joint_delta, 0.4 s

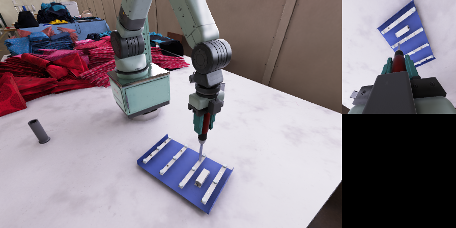R joints -4 36 0 105 0 39 7, 477 2 203, 0 0 -100, -5 -100 0, 35. Camera 772 -308 553, -69 44 -58, 56 83 -3

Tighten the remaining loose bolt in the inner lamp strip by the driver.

R500507500501500492500490
